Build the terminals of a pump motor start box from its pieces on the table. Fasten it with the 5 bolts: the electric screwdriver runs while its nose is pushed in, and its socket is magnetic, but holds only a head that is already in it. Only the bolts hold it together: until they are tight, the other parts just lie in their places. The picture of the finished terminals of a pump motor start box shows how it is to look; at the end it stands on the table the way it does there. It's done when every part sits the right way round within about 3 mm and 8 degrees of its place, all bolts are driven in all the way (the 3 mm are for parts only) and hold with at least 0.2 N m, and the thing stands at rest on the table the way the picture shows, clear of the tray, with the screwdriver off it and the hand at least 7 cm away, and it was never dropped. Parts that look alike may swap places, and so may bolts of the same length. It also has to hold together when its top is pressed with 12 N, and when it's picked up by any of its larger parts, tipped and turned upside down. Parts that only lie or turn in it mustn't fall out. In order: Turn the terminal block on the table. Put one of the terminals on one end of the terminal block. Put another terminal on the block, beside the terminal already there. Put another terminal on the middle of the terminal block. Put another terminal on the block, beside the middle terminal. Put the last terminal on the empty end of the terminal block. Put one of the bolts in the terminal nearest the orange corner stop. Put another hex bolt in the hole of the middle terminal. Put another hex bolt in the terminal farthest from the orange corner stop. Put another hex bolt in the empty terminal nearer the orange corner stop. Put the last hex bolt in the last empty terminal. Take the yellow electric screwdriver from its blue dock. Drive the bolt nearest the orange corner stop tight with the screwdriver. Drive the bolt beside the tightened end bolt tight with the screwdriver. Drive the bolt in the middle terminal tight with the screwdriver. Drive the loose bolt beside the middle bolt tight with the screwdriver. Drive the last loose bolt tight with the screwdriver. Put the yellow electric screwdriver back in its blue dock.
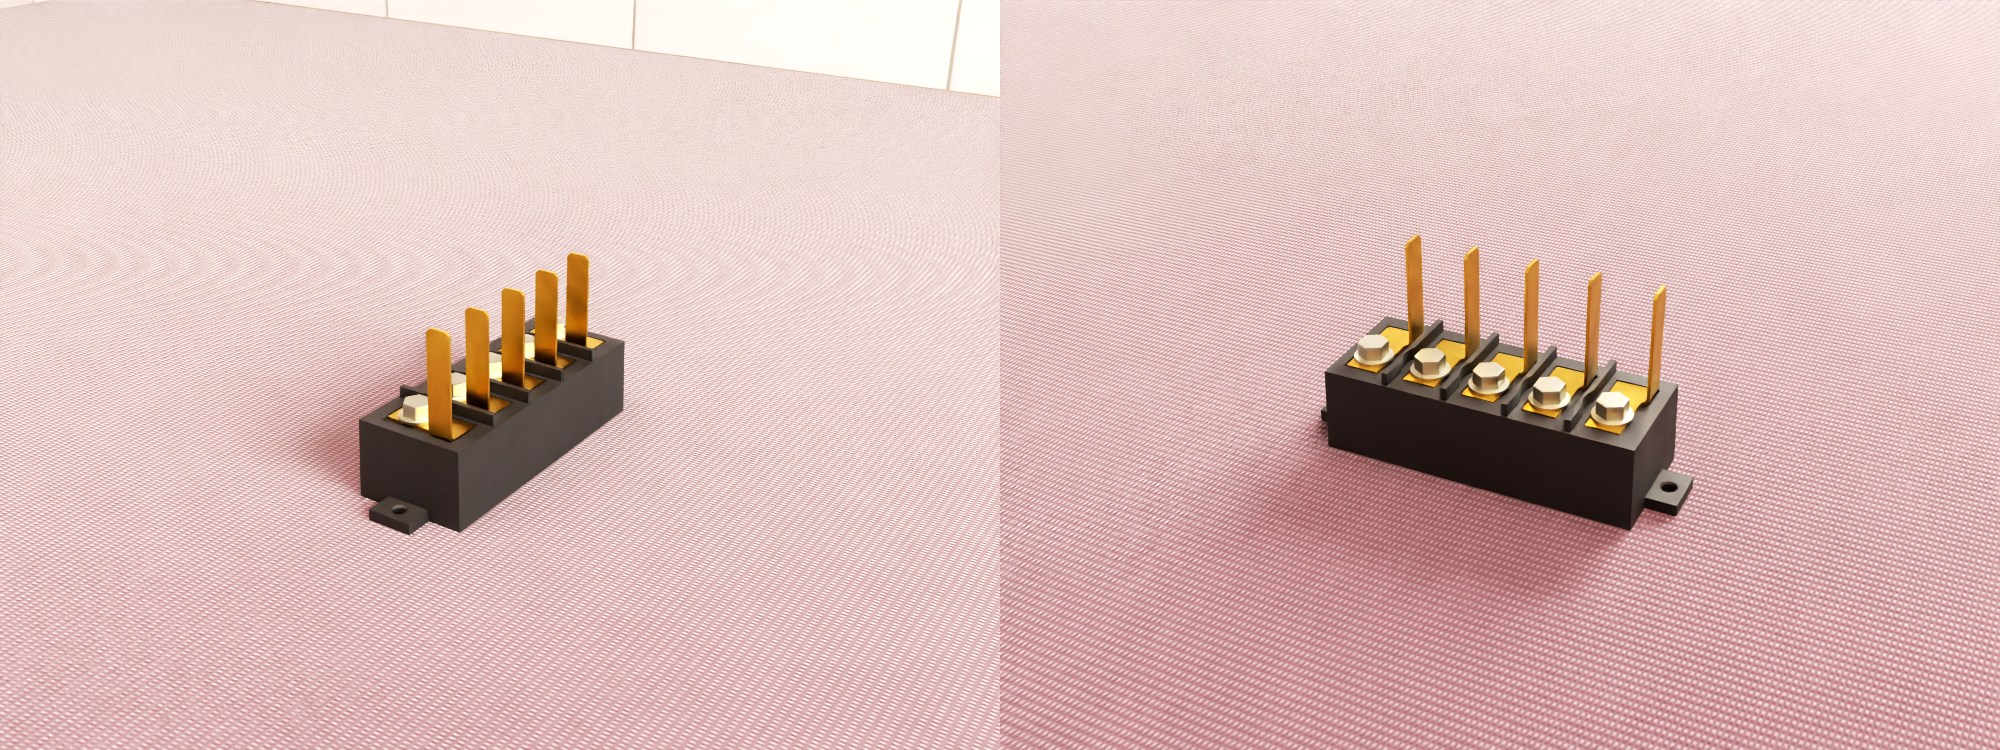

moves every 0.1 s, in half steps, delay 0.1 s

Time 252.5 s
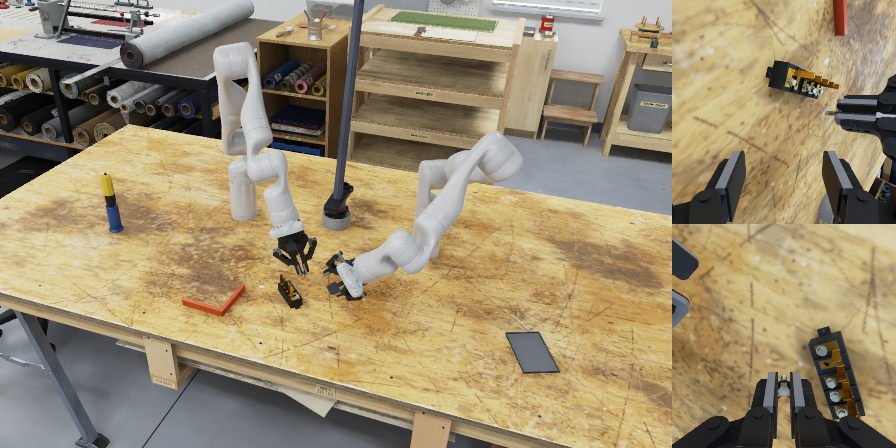C532 R482743576527596491406524477008e434616637 L503743560450568554458427554054e598650554

R494508501488438515500 L499514490480550536500
R496508504490438515500 L501516490480548538500
R494506503491440513500 L501516490480546538500
R494504503491440513500 L503516490482546538500
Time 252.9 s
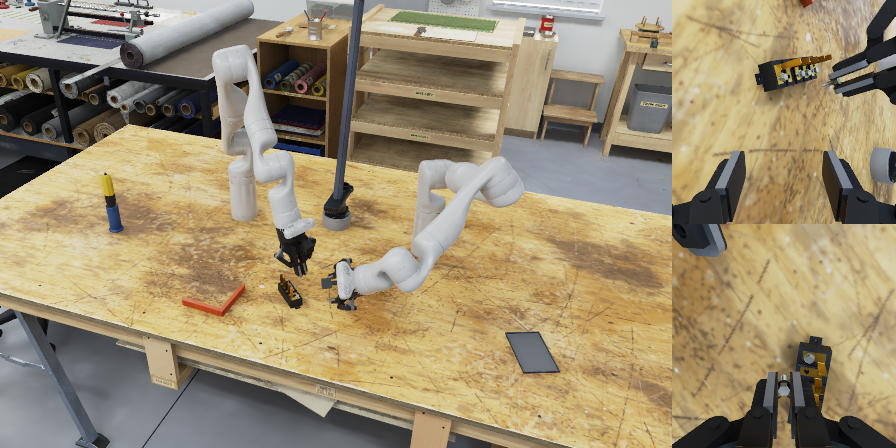C532 R481745576520598494425511435008e434618635 L503746557453564561502431573054e599664548

R494508503493440513500 L501514490482544538500
R496508504495440512500 L499514492482542538500
R494506501495442512500 L499514492484540541500
R494506501495444512500 L499514492484540541500
